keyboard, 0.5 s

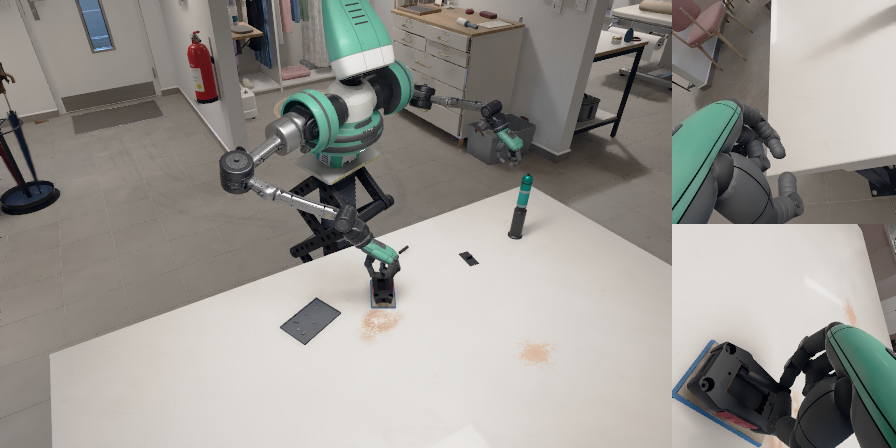R 101 912 1013, -1 98 -22, 100 0 -3, 0, tips 18 36 106, 19 55 108, 6 45 63, -10 43 56, -22 42 51. L 617 878 1597, 0 100 0, -74 0 68, 6, tips 18 -32 107, 18 -62 108, 6 -44 74, -10 -40 66, -22 -39 59. Base. Camera 1738, -2 58 82, 100 4 0

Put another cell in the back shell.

R> a7 f7 s4 k1 e1
